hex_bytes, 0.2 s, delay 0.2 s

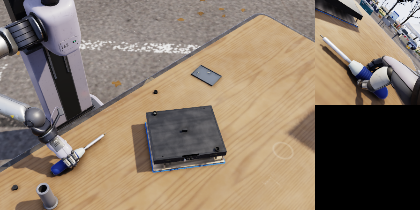R -292 1006 600, 11 99 11, 70 0 -71, 31, tips 13 18 104, 17 62 105, 3 62 105, -10 63 102. Base. Camera 1788, 1 77 64, 100 -1 0

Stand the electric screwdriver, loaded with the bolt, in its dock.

80E80077D800800800CCD800800800800800800800800800800800800800800800
